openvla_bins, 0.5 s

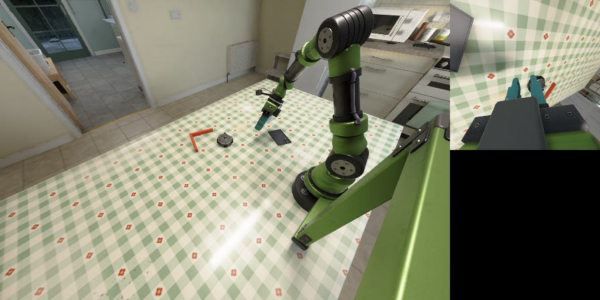R 163 -111 720, -43 79 44, -41 26 -87, 24. Camera 547, 0 -69 -73

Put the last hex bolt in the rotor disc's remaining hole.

166 125 128 94 187 117 64
